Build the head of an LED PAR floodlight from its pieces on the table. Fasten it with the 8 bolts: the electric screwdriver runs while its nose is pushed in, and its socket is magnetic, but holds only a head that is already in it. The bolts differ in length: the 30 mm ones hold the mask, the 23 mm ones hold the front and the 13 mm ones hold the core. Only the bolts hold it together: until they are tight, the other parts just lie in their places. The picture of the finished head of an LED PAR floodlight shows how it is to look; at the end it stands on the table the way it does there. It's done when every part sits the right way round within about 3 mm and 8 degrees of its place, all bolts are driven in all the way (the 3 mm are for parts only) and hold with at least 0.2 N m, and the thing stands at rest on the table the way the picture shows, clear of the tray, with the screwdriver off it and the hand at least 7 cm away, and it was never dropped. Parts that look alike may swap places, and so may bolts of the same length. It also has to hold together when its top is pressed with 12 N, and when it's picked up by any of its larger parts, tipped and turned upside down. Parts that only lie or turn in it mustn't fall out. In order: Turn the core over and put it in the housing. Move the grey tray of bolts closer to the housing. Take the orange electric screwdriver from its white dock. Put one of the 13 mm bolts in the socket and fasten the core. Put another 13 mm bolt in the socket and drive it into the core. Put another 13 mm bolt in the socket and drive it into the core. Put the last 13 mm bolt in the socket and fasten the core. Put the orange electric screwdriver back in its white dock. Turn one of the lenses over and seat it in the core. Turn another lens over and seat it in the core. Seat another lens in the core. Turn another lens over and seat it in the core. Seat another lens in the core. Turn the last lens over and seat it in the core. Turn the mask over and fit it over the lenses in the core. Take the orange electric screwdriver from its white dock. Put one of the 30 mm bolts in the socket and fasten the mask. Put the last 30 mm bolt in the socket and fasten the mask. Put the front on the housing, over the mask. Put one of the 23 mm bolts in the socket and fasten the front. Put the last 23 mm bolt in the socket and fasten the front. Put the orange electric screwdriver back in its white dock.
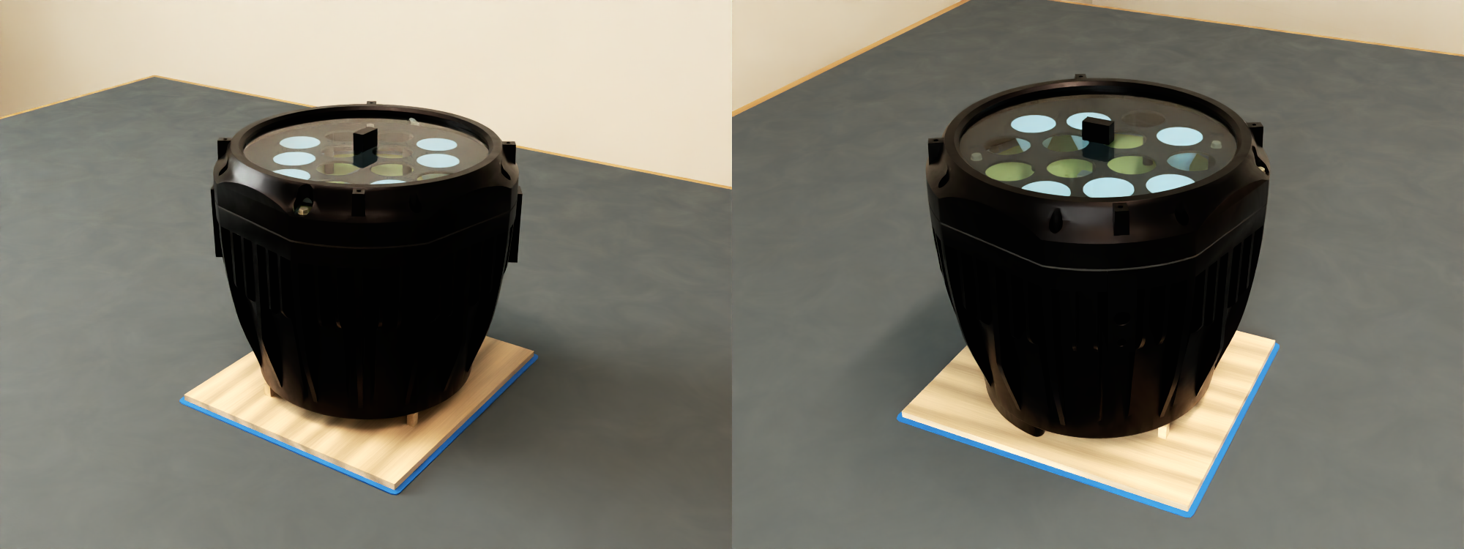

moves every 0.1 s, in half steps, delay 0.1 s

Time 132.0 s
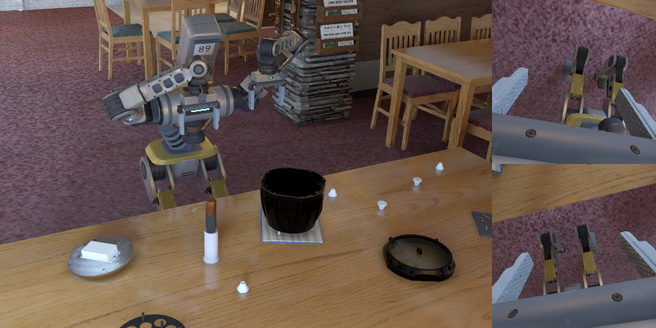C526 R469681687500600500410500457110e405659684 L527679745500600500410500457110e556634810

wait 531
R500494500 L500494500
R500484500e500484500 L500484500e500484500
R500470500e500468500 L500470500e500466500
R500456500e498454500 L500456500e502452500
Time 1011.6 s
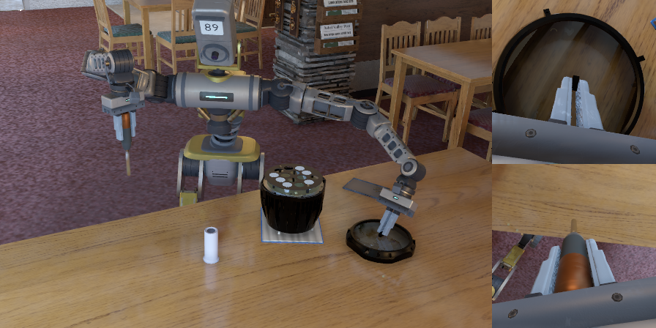C526 R422660622500600499430499428030e390626684 L614737623458582462434501575008e609671707

hold
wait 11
L500500502
L504496503
L507486505e502486502
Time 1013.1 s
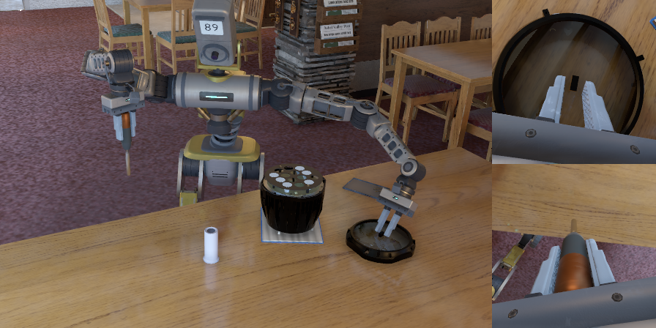C526 R422660622500600499430499428030e390626684 L614738623457582462434501575023e609671707

L509470506503500496500
L507458505510500490500
L503450505515500483500
L498446502523500474500
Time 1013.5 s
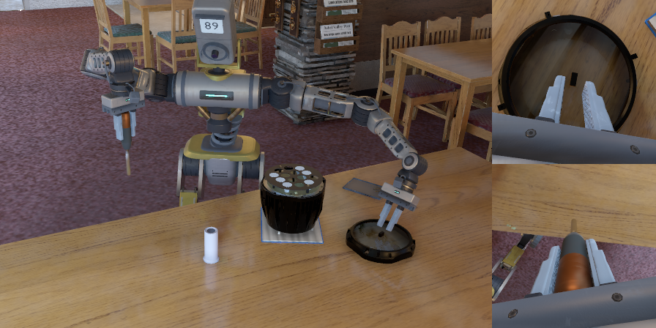C526 R422660622500600499430499428030e390625684 L615732624460585465434500575024e610668708

L494454497531500465500
L491470492534500462500
L492490490531500463500
L494506491526500470500
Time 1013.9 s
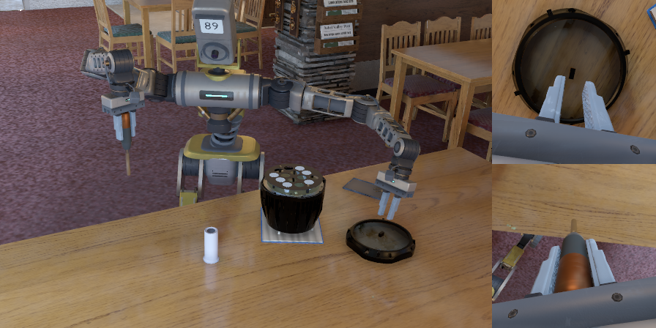C526 R422660622500600499430499428030e390625684 L614722624485598487434501576024e607666700

L495518493520500479500
L496522497513498486500
L498518500
L500512502
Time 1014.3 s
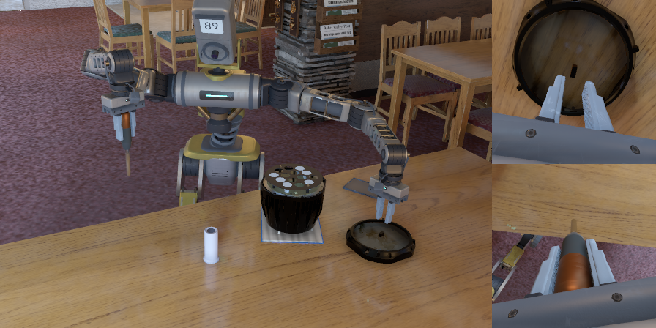C526 R422660622500600499430499428030e390625684 L613725622499600499434500575024e604667695

L500504500500502500500
hold
hold
hold
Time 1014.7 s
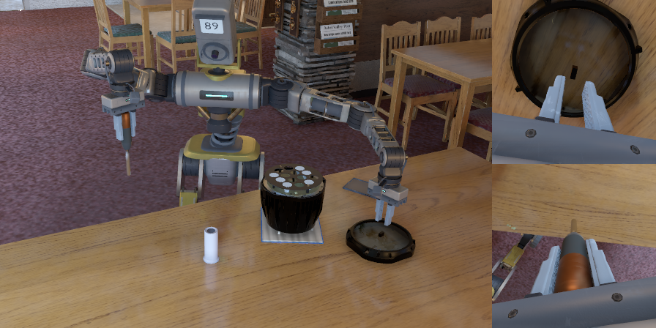C526 R422660622500600499430499428030e390625684 L613726622500600499434500575024e604668694

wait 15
L500504500
L500510502
L500516502500498500500
L500526500
L500532500500498500500
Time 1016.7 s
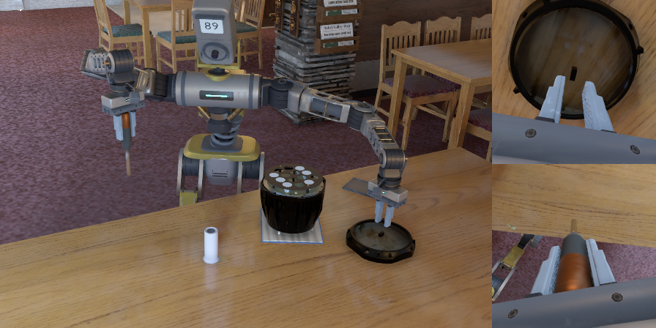C526 R422660622500600499430499428030e390625684 L613728623500600499434500575024e604668695

L500532500
L502528500
L500524500
L500522500
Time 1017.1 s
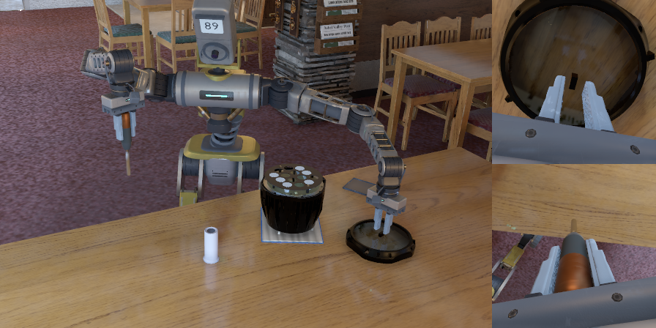C526 R422660622500600499430499428030e390625684 L614736622500600499433500574024e604671694

L500516500
L500508500
hold
hold
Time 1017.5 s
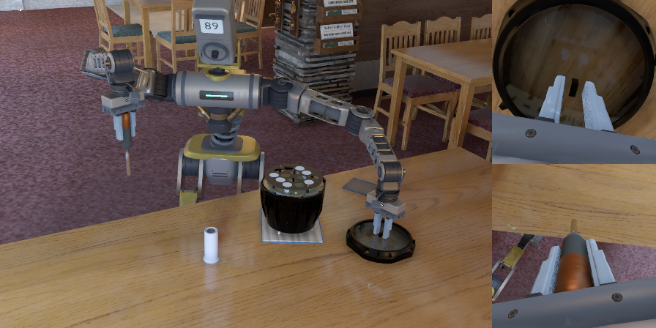C526 R422660622500600499430499428030e390625684 L613739622500600499433500575024e603672693

hold
hold
L500500500500500500476
hold
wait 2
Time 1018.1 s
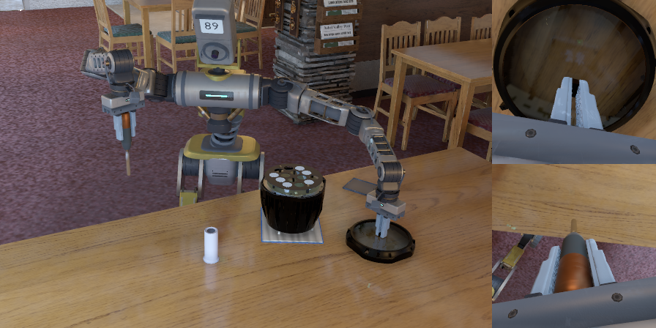C526 R422660622500600499430499428030e390625684 L613739622500600499433501575008e603672693

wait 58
L500496500
L500490500
L502478500
L502464498
L500448498
L498438500
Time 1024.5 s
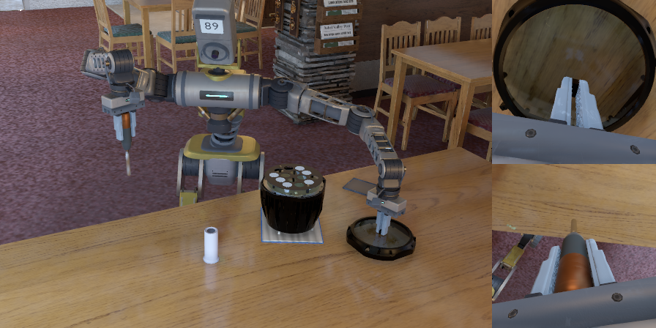C526 R422660622500600499430499428030e390625684 L614734622500600500433500575008e604670694

L498426502
L500416502e504472503
L500408502
L498402502
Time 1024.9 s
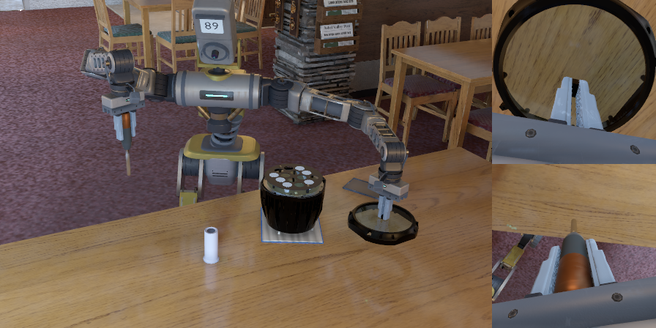C526 R422659622500600499430499428030e389624684 L613718622500600499433500575008e605665695

L498398500
L498394498
L498398498
L500404500
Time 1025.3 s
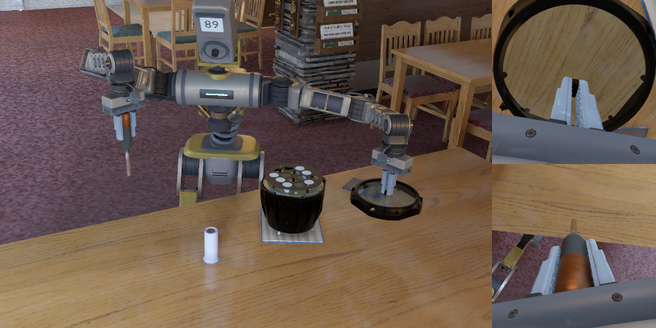C526 R422660622500600499430499428030e389624684 L613696622500600500433500575008e603659691

L498418500
L498434498e487468483
L500454498
L500468500
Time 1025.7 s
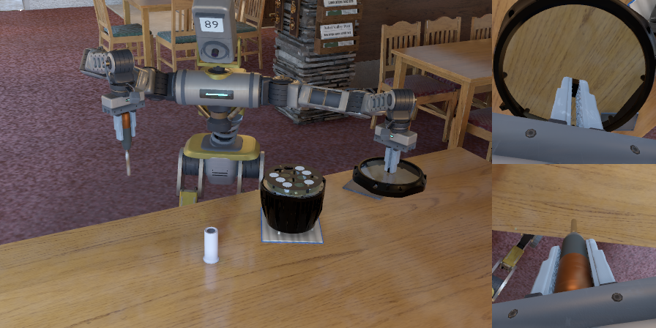C526 R422660622500600499430499428030e389624684 L613681622500600500433500575008e601654688

L500482502
hold
L500496500
hold
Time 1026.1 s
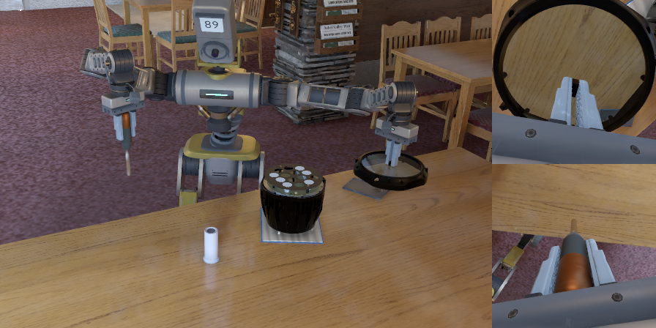C526 R422660622500600499430499428030e389624684 L613677622500600499433500575008e600652687

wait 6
B500500501
R504498499 L503496505500498500500 B500500506
R513498494500496500500 L512496514500496500500 B500500515
R527498489500494500500 L525498529500494500500 B500500527
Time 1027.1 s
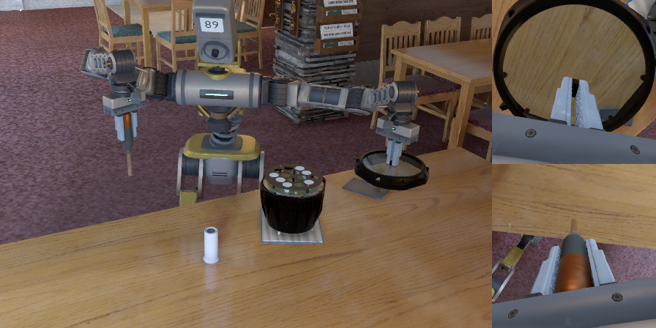C526 R425660620500600499432500426030e392624681 L616677626500600500431500572008e602652690

R537498487500492500500 L535498541500492500500 B500500537
R541498485500492500500 L538498546500492500500e521498541 B500500546
R539498487498492500500 L532496545500492500500 B500500554
R536498491498492500500 L526496544500492500500 B500500562
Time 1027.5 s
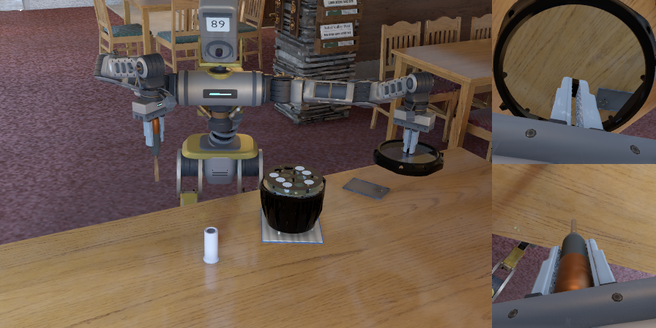C526 R451660611500600500448500415030e408624666 L638677654501600500418501558008e611653715

R534498494500492500500 L521496541500492500500 B500500569
R533498496500492500500 L517496538500492500500e506496532 B500500574
R527498499500494500500e529502499 L512496533500494500500 B500500577
R518498501498496500500 L507496526500496500500e500498520 B500500579
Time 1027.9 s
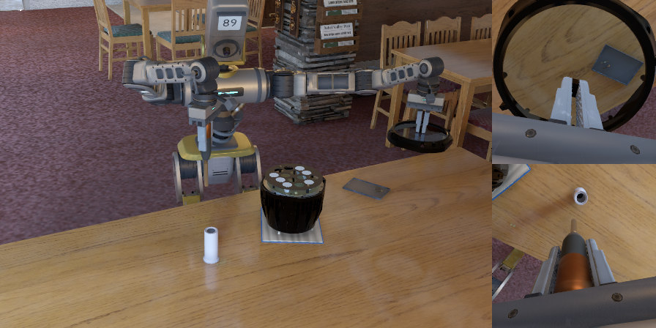C526 R489660607500600500473500404030e434624651 L657677699501600500406501533008e615653750

R512498502e516504503 L503496517 B500500580
R506496501 L500494510e499494508 B500500579
L499496504 B500500577
R494496499 L497494493 B500500574
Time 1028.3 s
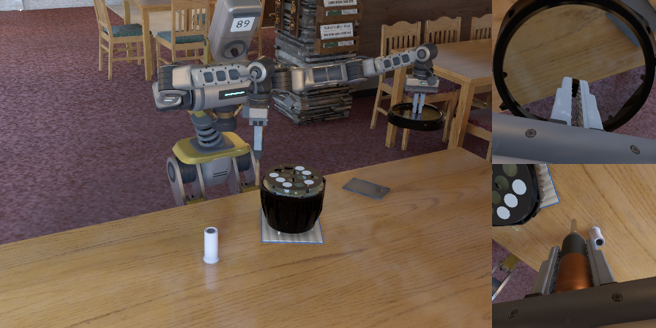C526 R523659613500600499497499400030e460623643 L663677743500600500400500509008e610653783

R486500497500502500500 L498498487 B500500569
R483498495 L500496478500504500500 B500500562
R477498492500504500500 L502494470500506500500 B500500555
R472498487500506500500 L503494462500506500500 B500500547
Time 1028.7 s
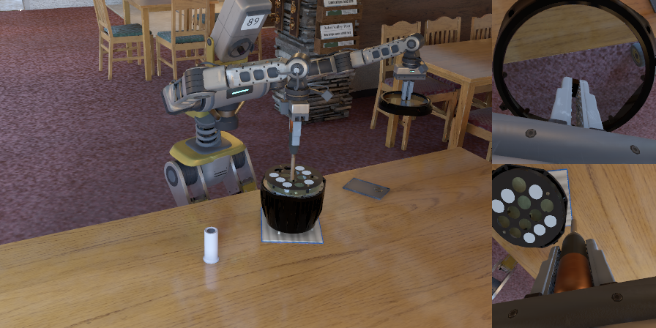C526 R543660620500600499514499401030e474624639 L661678771500600500400500494008e604652800

R468498486500508500500 L504496458500506500500 B500500538
R464498483500508500500 L505496452500508500500e515504466 B500500528
R463498481502508498500 L508496447500508498500 B500500517
R459498478502510498500 L509498443500510500500 B501500507
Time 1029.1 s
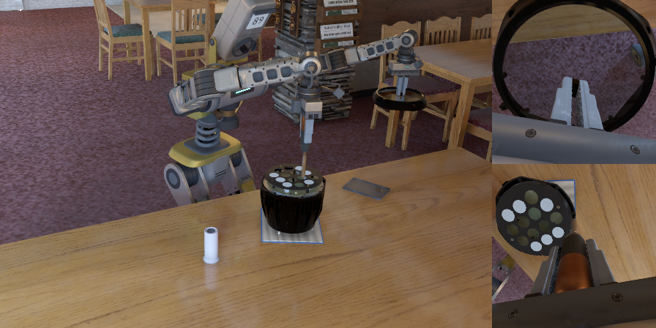C526 R549660623500600499518499402030e480624635 L660678779500600500401500489008e600652807

R461500480500510500500 L508496445500510500500 B506500501
R468498486 L506494456 B514500500
R483500491500504502500 L505496472500504498500 B516500500
R495500495 L502498488
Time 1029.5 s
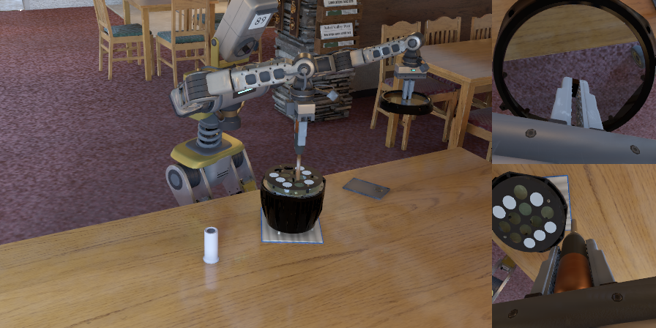C526 R546660618501600499513499401030e476624631 L664677768501600500400500493008e604652800

R494496499 L498496498
hold
R498496502500500498500
hold
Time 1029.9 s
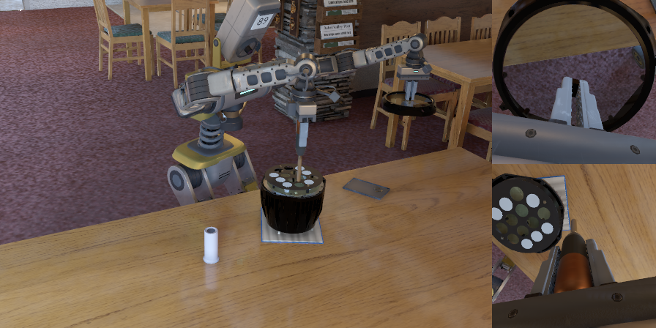C526 R546659617500600499513499401030e477624629 L665677766501600500400501494008e606652797

hold
R498498500
hold
hold
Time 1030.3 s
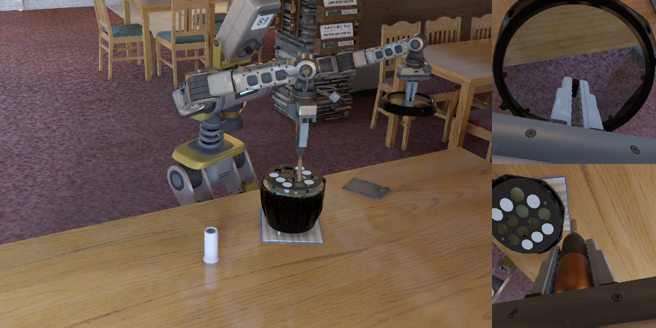C526 R546660617501600500513499401030e477624629 L665677766501600500400501494008e606652797

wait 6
R498498502 L498496498
R491498504500506500500 L498496489
R480498507500512500500 L496496477
R463496511500522500500 L494494458
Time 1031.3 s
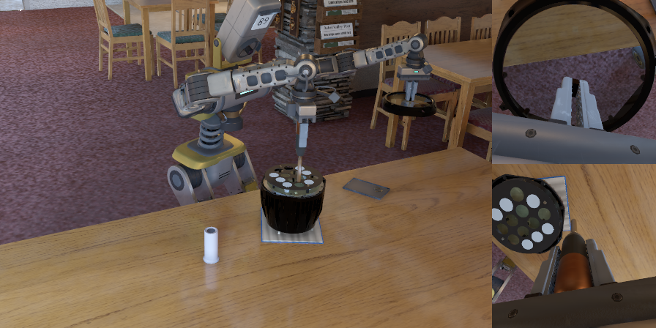C526 R545660617500600499511499401030e476624629 L665678766501600500400501494008e606652797

R448494519500532500500 L491492439498502498500
R428494525502544500500 L486492422
R415494531502552500500e416498494 L480492409498502498500
R409492532502556500500 L478492400498502498500
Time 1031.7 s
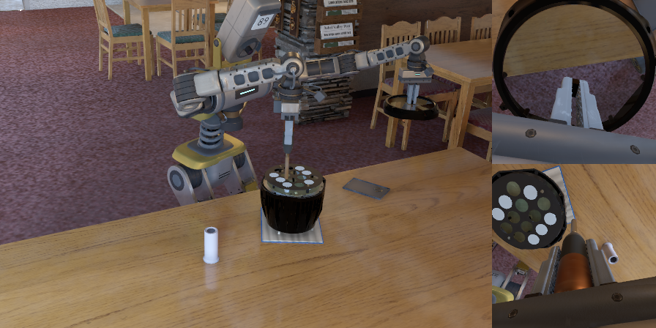C526 R534659621500600499487499401030e465624627 L663677753502600499400502495008e607652791

R411490530502554500500 L474492399496504499500
R424492526502546500500 L470494401e503486450
R439494523502538500500 L467494402498502498500
R456496516500528502500 L461490403498502498500
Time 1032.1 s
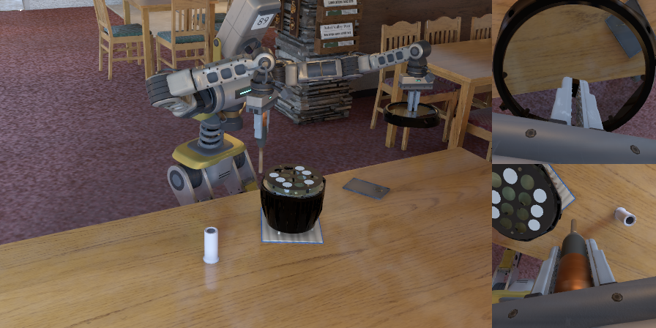C526 R516658627501600500451500413030e447626627 L658676732502600498400502496008e609650779

R473498511500516502500 L455490404e497490449
R489498506502508500500 L452492408498502500500e495480452
R496498501 L448494409498502500500
R498498500500500500500 L443496412498502500500
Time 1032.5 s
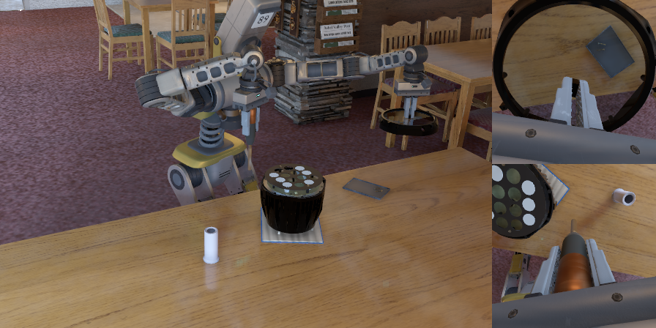C526 R510657630500600500438500421030e441626627 L648675711503600497400503498008e608647768

L437496413e490494447
L432496418498502502500
L427494421
L425498423498502500500
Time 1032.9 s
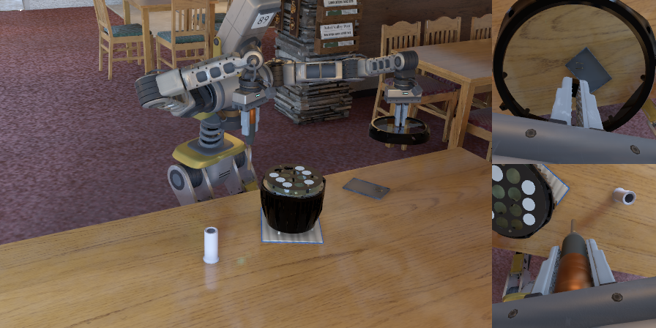C526 R510657630500600500438500421030e441627627 L635675692503600496400503498008e606646756

L424502427500504500500e479496447
L422502430
L417498434
L410498438e476482457
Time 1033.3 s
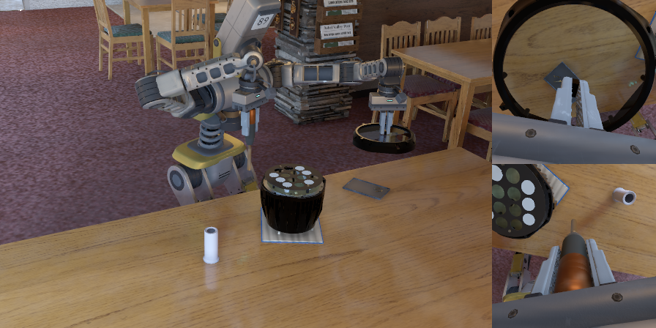C526 R510658629500600500438500421030e442627627 L619676676503600496400503500008e602646744

L409500444500502502500
L410502449
L408506450e468498453
L405506454502502502500
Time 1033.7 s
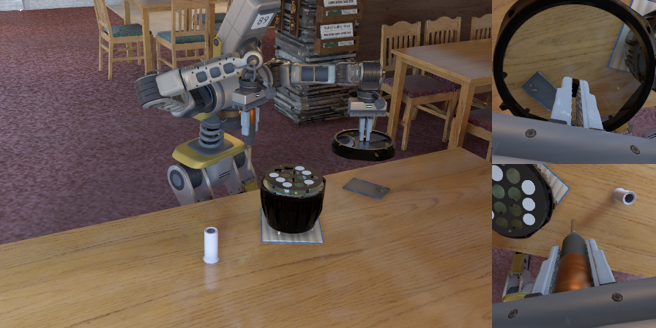C526 R510658629500600500438500421030e442627627 L596677662502600495400502501008e594644732

L402506459
L401506465
L400508471502502500500e463498460
L397510477
